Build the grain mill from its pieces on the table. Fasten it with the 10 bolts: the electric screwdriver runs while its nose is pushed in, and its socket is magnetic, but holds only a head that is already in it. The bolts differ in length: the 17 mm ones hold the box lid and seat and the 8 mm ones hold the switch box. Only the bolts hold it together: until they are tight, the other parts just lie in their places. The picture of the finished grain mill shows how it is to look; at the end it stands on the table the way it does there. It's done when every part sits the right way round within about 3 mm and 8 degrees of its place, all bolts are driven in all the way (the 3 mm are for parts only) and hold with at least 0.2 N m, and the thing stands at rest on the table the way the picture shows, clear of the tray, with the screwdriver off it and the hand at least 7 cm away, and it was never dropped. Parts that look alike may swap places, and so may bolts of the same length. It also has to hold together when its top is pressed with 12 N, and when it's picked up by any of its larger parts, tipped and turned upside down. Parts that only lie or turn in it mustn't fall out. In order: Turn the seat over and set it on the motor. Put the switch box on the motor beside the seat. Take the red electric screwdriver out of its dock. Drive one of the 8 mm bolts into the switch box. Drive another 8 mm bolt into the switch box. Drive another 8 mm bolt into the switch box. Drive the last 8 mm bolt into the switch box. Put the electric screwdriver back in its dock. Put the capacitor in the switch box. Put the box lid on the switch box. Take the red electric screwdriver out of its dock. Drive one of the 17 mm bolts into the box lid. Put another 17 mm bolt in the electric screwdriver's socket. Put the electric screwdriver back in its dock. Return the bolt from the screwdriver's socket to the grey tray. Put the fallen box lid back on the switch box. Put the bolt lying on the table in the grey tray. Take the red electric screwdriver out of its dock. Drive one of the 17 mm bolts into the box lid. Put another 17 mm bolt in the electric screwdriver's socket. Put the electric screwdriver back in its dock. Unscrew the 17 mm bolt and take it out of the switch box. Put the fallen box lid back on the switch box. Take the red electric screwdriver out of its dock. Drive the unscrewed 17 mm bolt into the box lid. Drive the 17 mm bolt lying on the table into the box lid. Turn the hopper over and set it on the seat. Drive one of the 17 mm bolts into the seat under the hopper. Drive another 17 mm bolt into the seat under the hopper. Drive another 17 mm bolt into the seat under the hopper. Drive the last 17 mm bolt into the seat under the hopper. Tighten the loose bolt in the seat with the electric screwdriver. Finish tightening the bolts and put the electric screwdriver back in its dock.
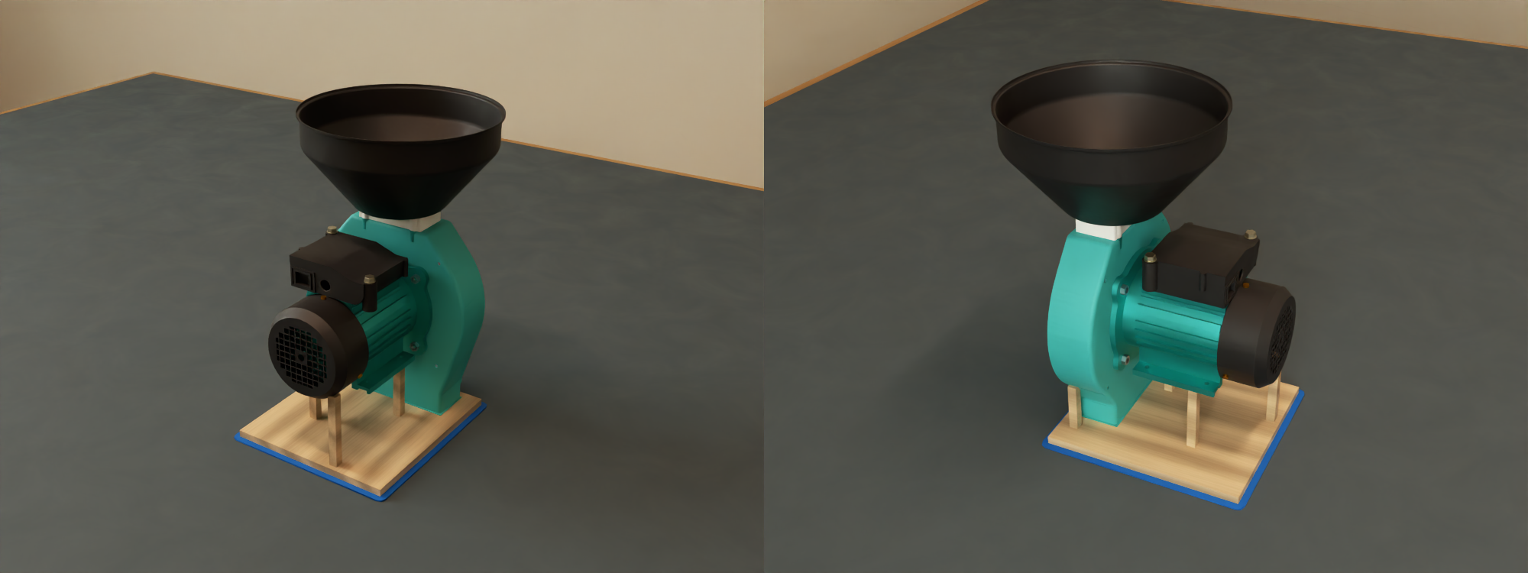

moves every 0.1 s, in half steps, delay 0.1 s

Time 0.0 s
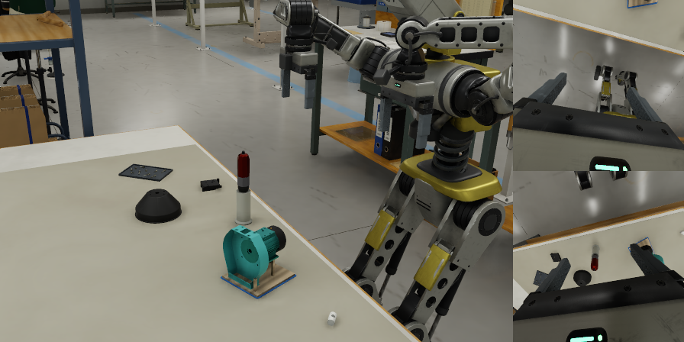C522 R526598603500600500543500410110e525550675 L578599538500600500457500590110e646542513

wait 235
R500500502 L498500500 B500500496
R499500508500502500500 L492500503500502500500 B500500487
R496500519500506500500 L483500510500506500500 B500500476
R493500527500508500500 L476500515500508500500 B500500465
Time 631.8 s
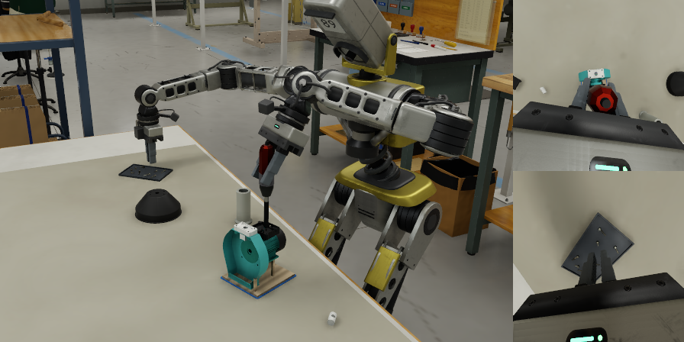C522 R416671684501600501554500416010e479607717 L503620529455586476454501589030e593587514

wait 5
R500508500 L500500500
R500520500 L500504500
R500528500500502500500 L500508500
R500530500 L500508502
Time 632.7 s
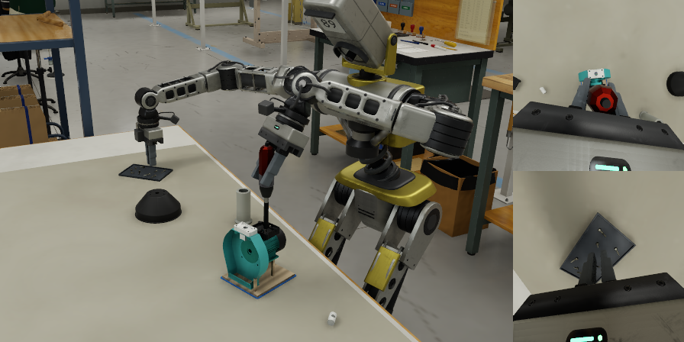C522 R416675684501600501553500415010e479608716 L503621529455586476454501589030e593588514

R500526500 L500508502
R500520500 L500506500
R500514498 L500504500
R500512500 L500502500
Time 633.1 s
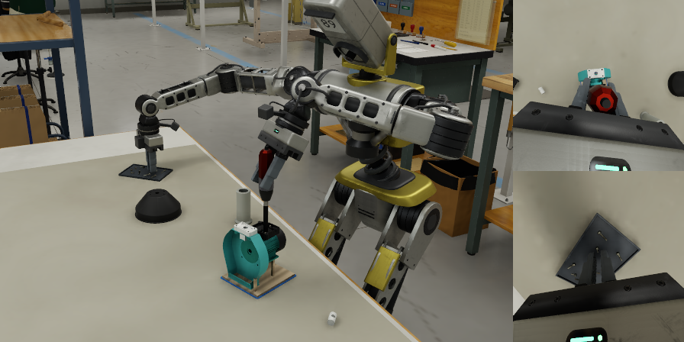C522 R416679684501600501553500415010e478610716 L503623529455586476454501589030e593589514

L500502500
R500502500
hold
hold
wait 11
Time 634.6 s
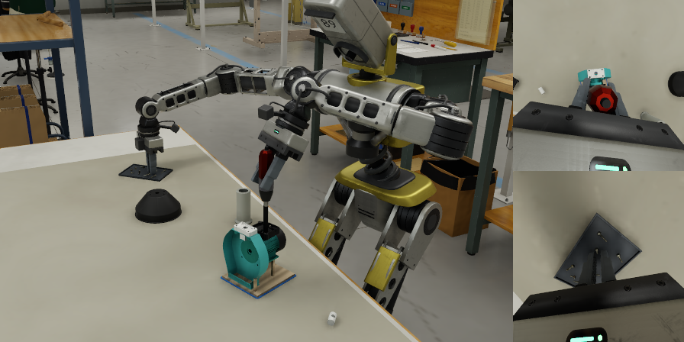C522 R416680684501600501553500415010e478610715 L503623529455586476454501589030e593589514

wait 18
L500500500
L500498500
L500494500
hold
L500494500500500502500
hold
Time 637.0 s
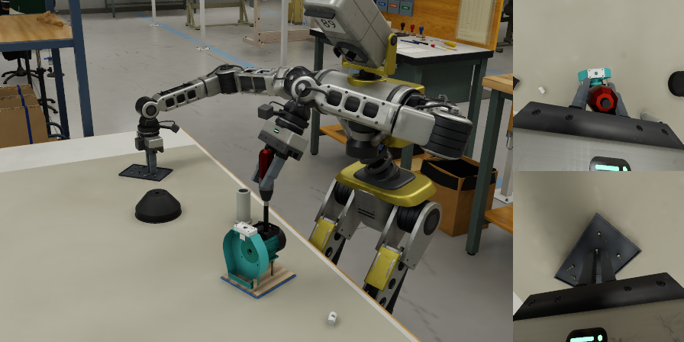C522 R416680684501600501553500415010e478610715 L503622529455586476454500589030e593589514

L500500500
L500504500
L502504500
hold
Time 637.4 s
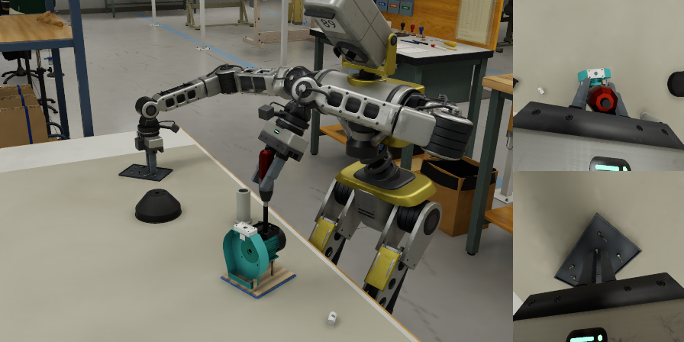C522 R416680684501600501553500415010e478610715 L503623529454586476454500589030e593589514

L500502500e500494500
hold
hold
hold
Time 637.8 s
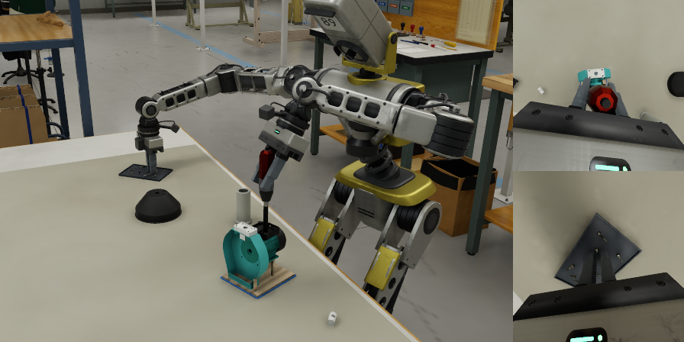C522 R416680684501600501553500415010e478610715 L503623529454586476454500589030e593588514

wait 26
L500498500
L500496500
L502494500
hold
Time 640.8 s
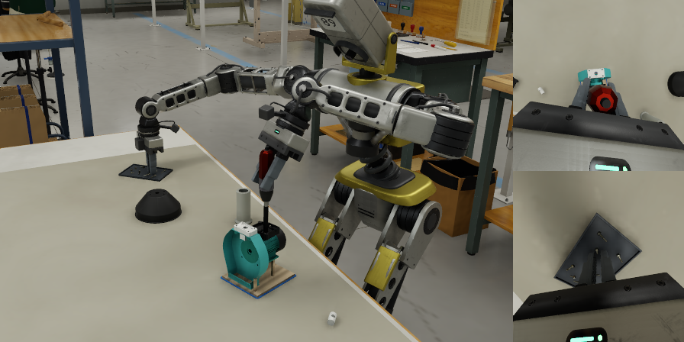C522 R416680684501600501553500415010e478610715 L503623529455586476454500589030e593588514

hold
L500498500
L500502500
L500504500
L500504500
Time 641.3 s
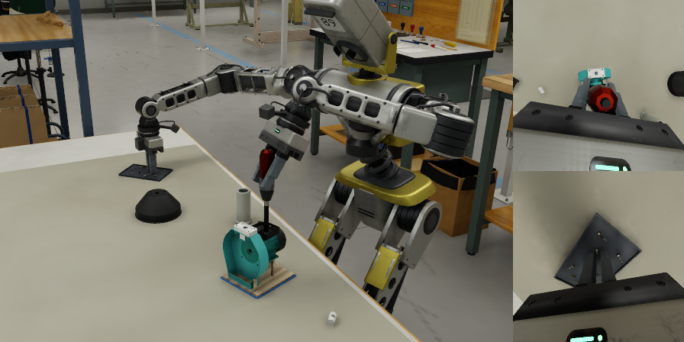C522 R416680684501600501553500415010e478610715 L503623529455586476454500589030e593588514

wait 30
L500500500
L500496500
L500494500
hold
hold
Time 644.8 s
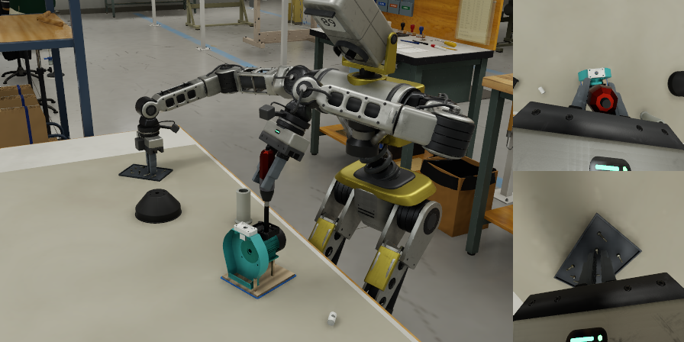C522 R416680684501600501553500415010e478610715 L503622529455586476454500589030e593588514

L500498498
L500500498
L500504500
L500504502
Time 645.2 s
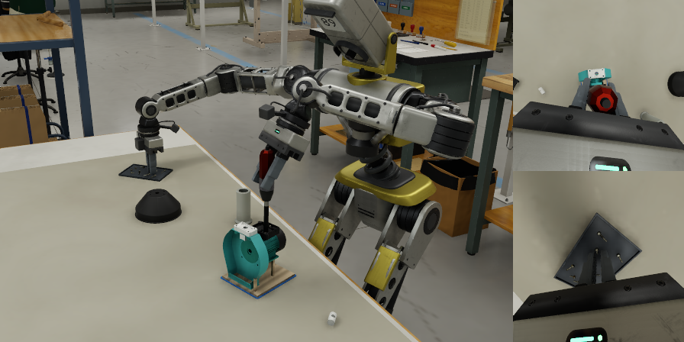C522 R416680684501600501553500415010e478610715 L503623528455586476454500589030e593588514

L500502502
hold
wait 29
L500498500
L500496500
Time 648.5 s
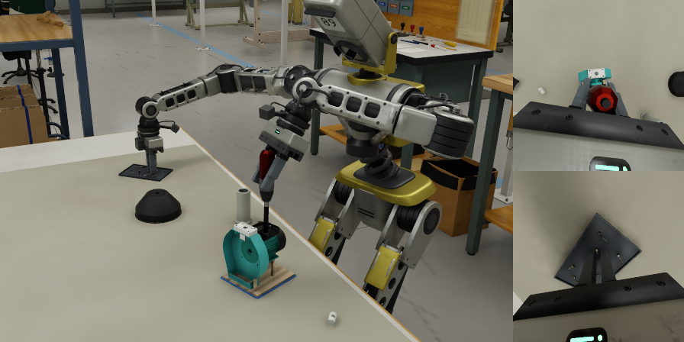C522 R416680684501600501553500415010e478610715 L503623529455586476454501589030e593588514

L500494502
hold
L500496502
L500500500
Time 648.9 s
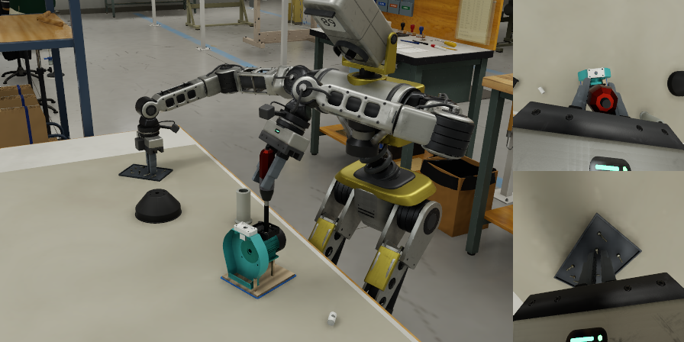C522 R416680684501600501553500415010e478610715 L503622529455586476454500589030e593588514

L500502500
L502504502
hold
L500502500
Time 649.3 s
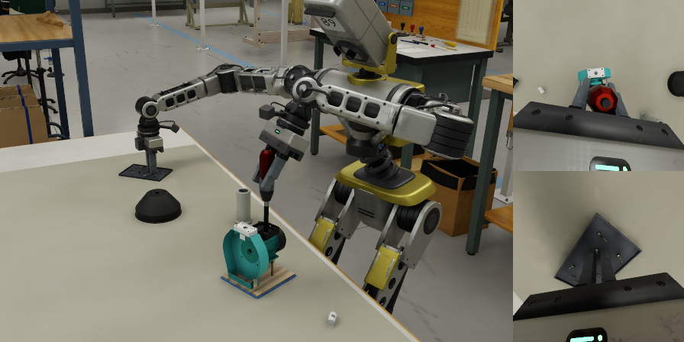C522 R416680684501600501553500415010e478610715 L503623529455586476454500589030e593588514

hold
hold
hold
hold
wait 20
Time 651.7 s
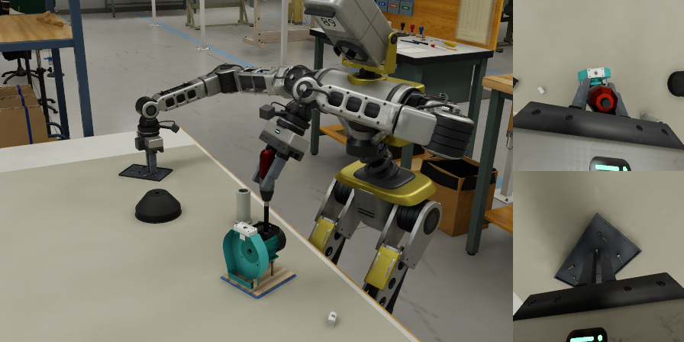C522 R416680684501600501553500415010e478610715 L503623529455586476454500589030e593589514

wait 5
L500500500
L500496500
L500494500
L500494500
hold
hold
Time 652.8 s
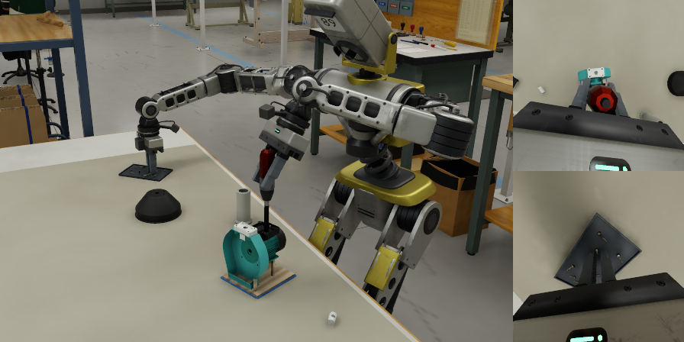C522 R416680684501600501553500415010e478610715 L503622529455586476454500589030e593588514

L500500498
L500504498
L502504500
hold
hold
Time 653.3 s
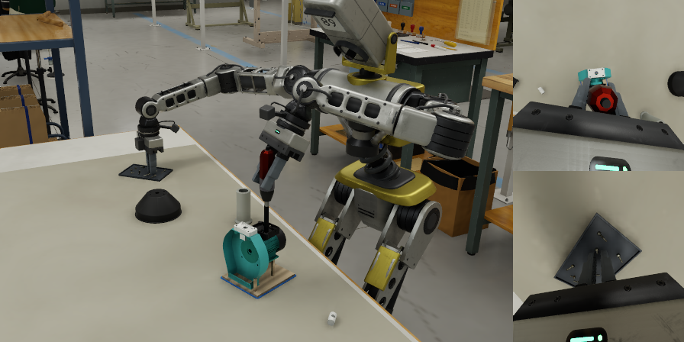C522 R416680684501600501553500415010e478610715 L503623529455586476454500589030e594589514

L500502500
hold
hold
hold
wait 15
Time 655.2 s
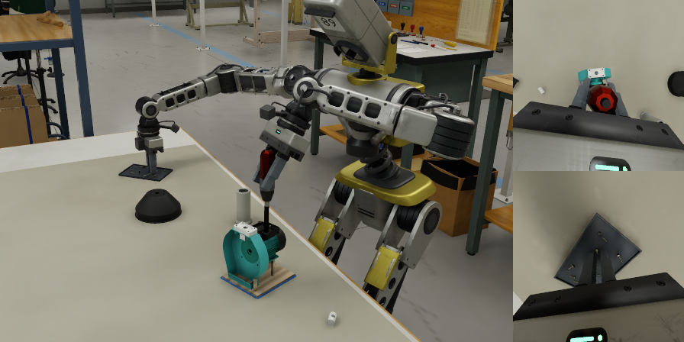C522 R416680684501600501553500415010e478610715 L503623529454586476454500589030e594589514

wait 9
L500500500
L500496500
L498494500
L496494498
hold
L498496498
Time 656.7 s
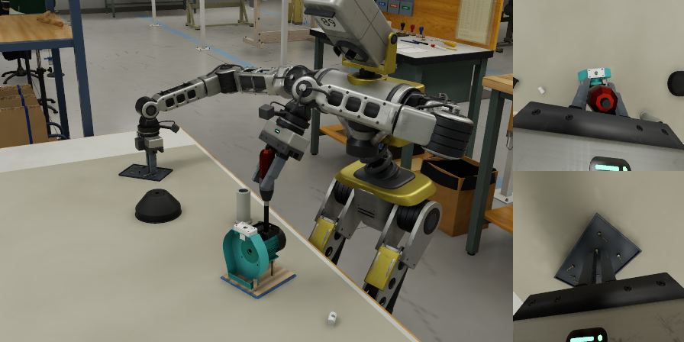C522 R416680684501600501553500415010e478610715 L503622529455586476454500589030e593588514

L498498500
L500502500
L502504500
L502502500
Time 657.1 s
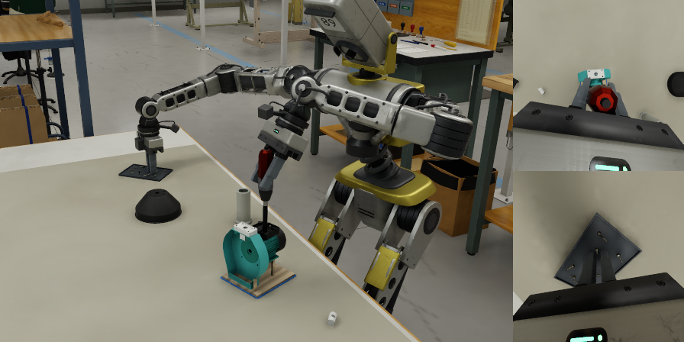C522 R416680684501600501553500415010e478610715 L503623528455586476454500589030e593589514

hold
hold
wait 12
R502500500500500500497 L500500500
L500504502
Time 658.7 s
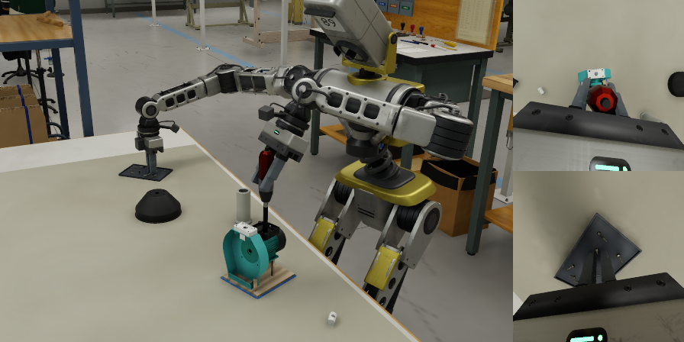C522 R416680684501600501553500415010e478610715 L503623528455586476454500589030e593589514

R500500500500502500497 L500506502
L500508502
L500510500
L500512500
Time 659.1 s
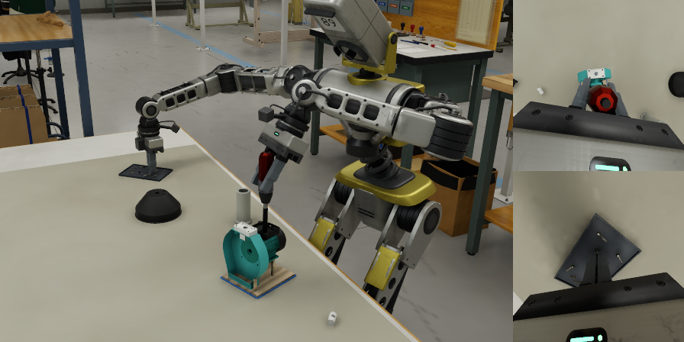C522 R416680684501600501552500415001e478610715 L503624529454586476454501589030e593589514

L500512500
R500500500500498500509
hold
R500500500500500500509 L500510500
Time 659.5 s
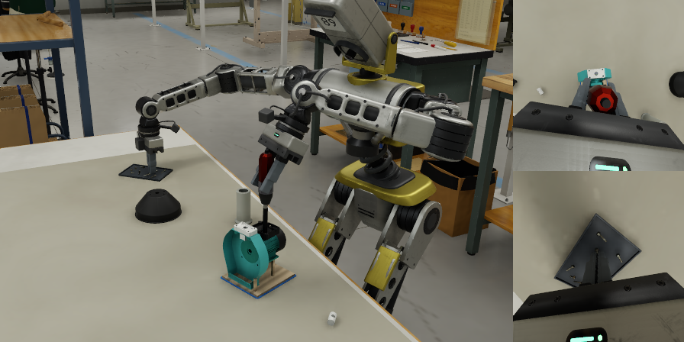C522 R416680684501600501553500415002e478610715 L503624529454586476454501589030e593590514

hold
R500500500500500500509 L500512500
R498498500
R498492500
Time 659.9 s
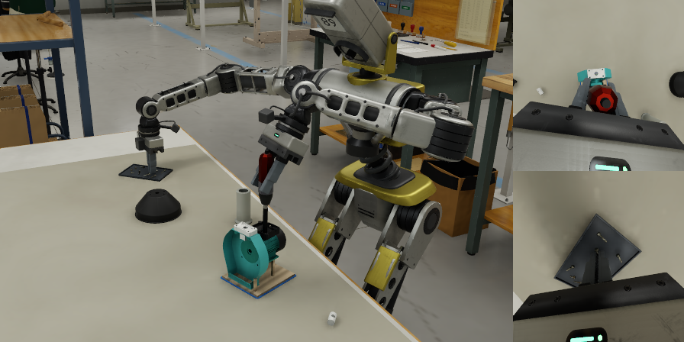C522 R416680684500600501553500415002e478609716 L503625529454586476454501589030e593590514

R500482500
R500470500
R500468498 L500510500
R500476498
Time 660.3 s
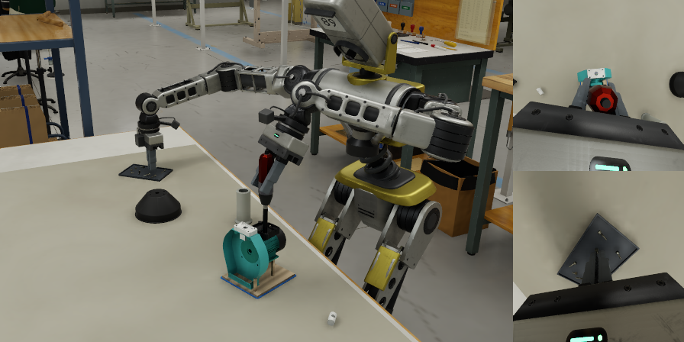C522 R416675684500600501553500415002e479608716 L503625529454586476454501589030e593590514

R500486500
L500510500
hold
R500500500
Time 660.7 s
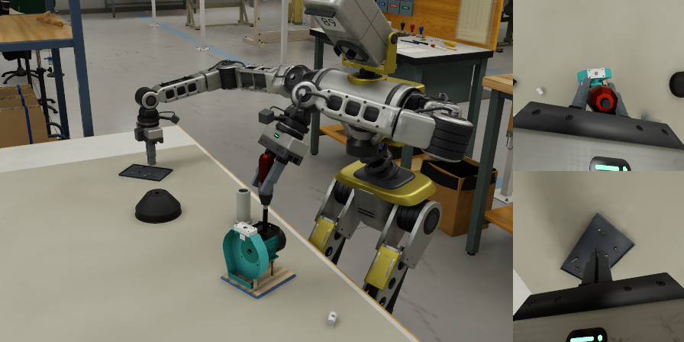C522 R416673684500600501553500415002e479607716 L503625529454586476454501589030e593590514

L500510500
hold
hold
hold
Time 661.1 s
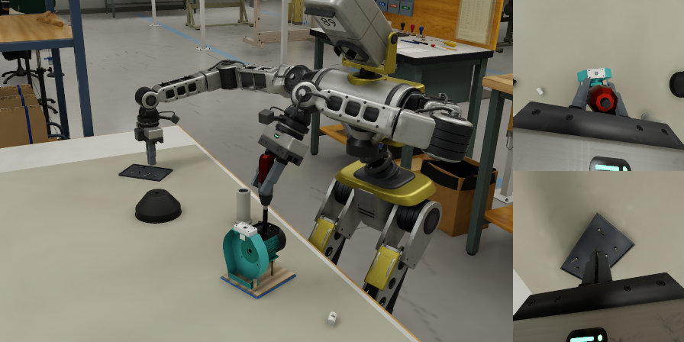C522 R416672684500600501553500415002e479607717 L503625529454586476454501589030e593590514

hold
hold
hold
hold
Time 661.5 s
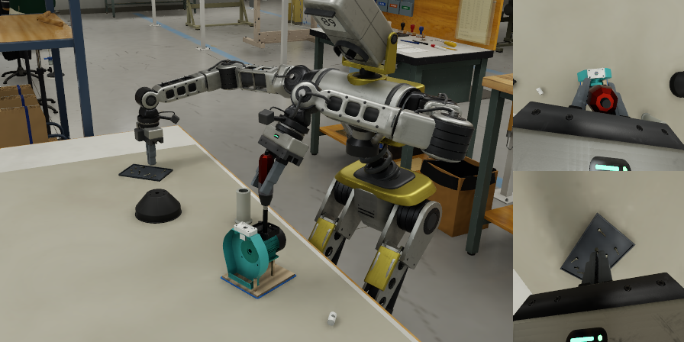C522 R416673684500600501553500415002e479607717 L503625529454586476454501589030e593590514

hold
hold
hold
hold
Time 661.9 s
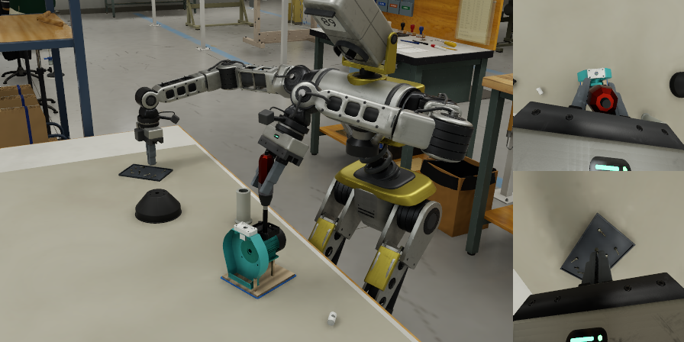C522 R416673684500600501553500415002e479607717 L503625529454586476454501589030e593590514

hold
hold
hold
hold
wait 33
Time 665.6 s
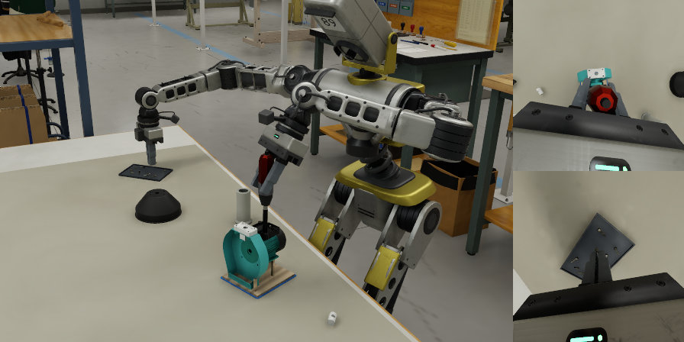C522 R416673684500600501553500415002e479607717 L503625529454586476454500589030e593590514

hold
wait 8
R500500498
R505498489498504498500 L500506500
R510496479496508496500 L500502500
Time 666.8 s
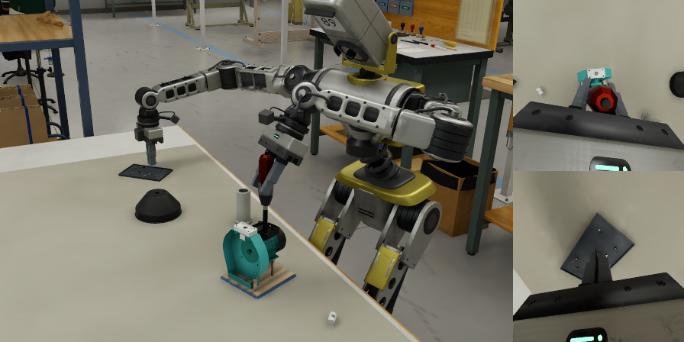C522 R416672684501600500553500415002e479607717 L503625529454586476454500589030e593590514

R519490457491514493500 L500492500
R527484436487520489500 L498482502
R535482421482526486500 L491466507e487476508
R540480413482528484500 L480452516
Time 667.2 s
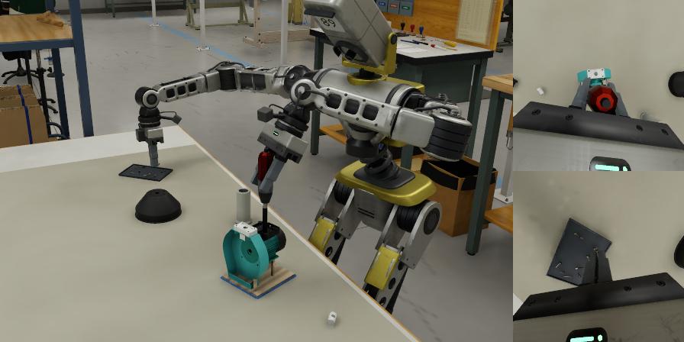C522 R422669670508599490538488408002e478608715 L502621529455586476454500589030e592588515

R542480410482530482500 L465450524
R542480408482530480500 L449450532
R542478408484530480500 L440448537
R542476408483528478500 L436450542
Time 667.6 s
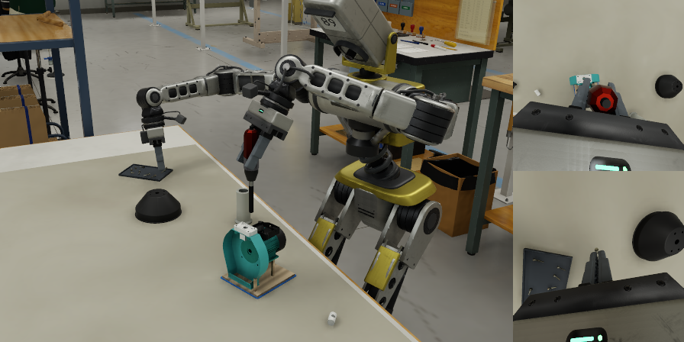C522 R430665652516596476517473405002e476611713 L493612535455586476454500589030e584583518

R542476408483528476500e487516477 L437450544
R542476410485528476500 L437448544
R542476408487528475500 L442458539
R540476409487528473500 L452470534e457480549
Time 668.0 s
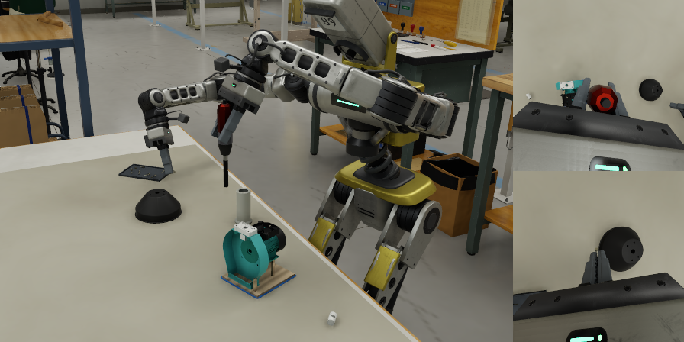C522 R440660632526588461490462408002e474616708 L479601544455586476454500589030e568576529

R540476409487526471500e486526467 L467488524
R542476410489524471500 L480502514
R542476408489524471500 L491510505
R540476409489524471500 L498512500
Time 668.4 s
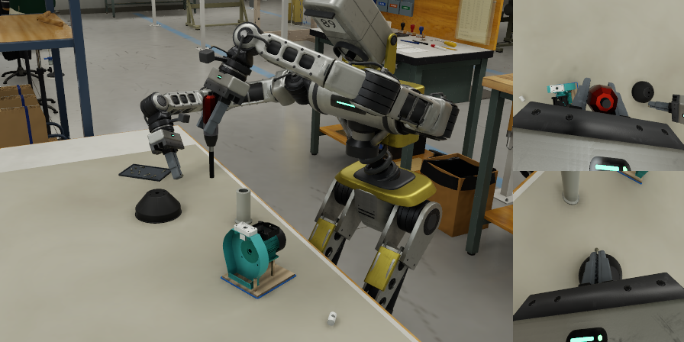C522 R450654609536576446461460417002e470623698 L472600549455586476454500589030e561574537

R540474409490522469500
R542474408490522469500
R542474410492520467500
R540472411492520467500
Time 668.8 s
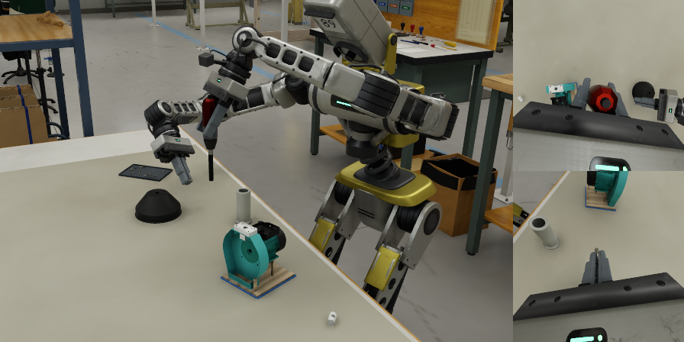C522 R459648588543562435439467428002e468629686 L472601549455586476454500589030e561575536

R538474411492518467500
R538476413492516465500
R538474413494516464500
R538474413494514464500
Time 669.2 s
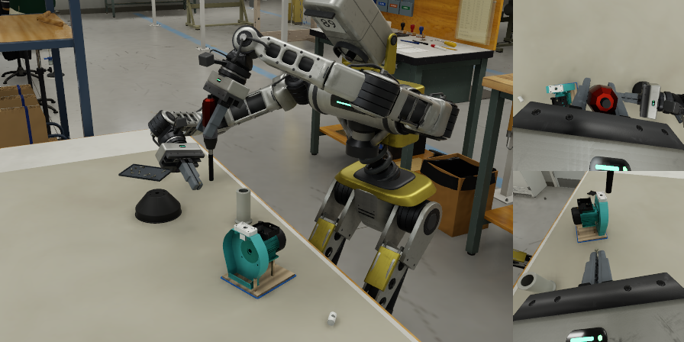C522 R467642568549546426423483439002e468635673 L472601549455586476454500589030e561575536

R535476421494512466500e506514447
R530478432494510470500
R522484451496508480500
R515490470499506488500
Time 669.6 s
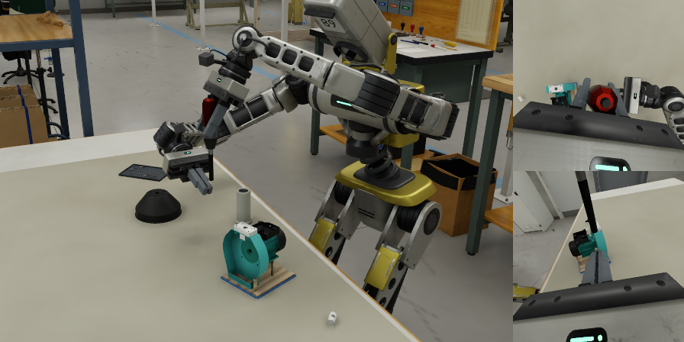C522 R474638553552532421416498445002e469638663 L472601549455586476454500589030e561575536

R507496487499502494500
R502500496
R500500500
hold
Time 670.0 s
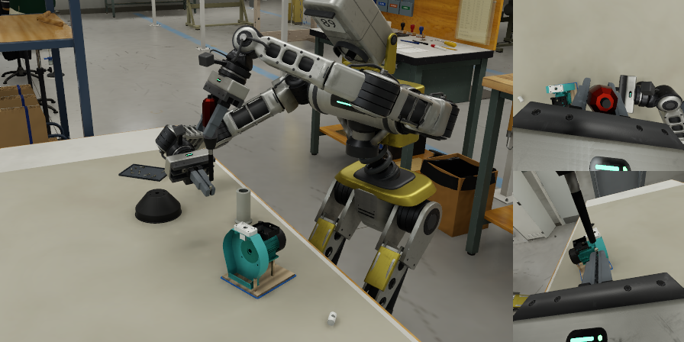C522 R475637551552531420416500446002e470638661 L472601549455586476454500589030e561575536

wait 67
L500500500
L498508500
L498514502
L500516502
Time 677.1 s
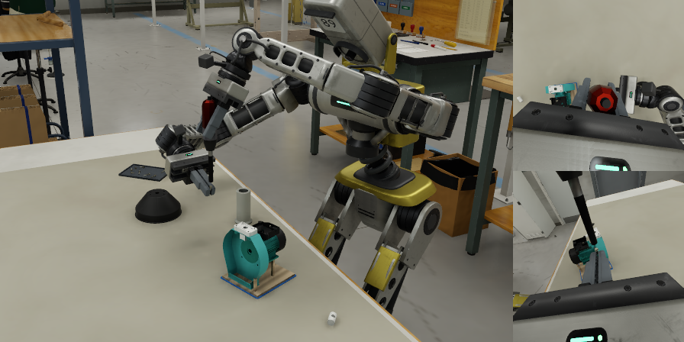C522 R475637551552531420416500446002e470638661 L472603549455586476454500589030e561576536

L500516500
R502498500498500498500 L500516498
R502498500494500497500 L500512500
R502498498485500492500 L500508500
